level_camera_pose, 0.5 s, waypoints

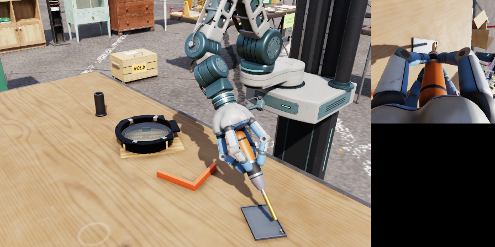R 162 467 705, 36 73 -59, -48 -40 -78, 27, tips 0 -23 156, 25 0 156, 0 23 157, -22 0 157. Base. Camera 1354, 0 45 89, 100 0 0
R540617426536573441452460422027t500500500i500500500m500500500r500500500 B500500500

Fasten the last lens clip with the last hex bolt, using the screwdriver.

R537625432543555428446452431012t499527484i461495473m497458468r543495468
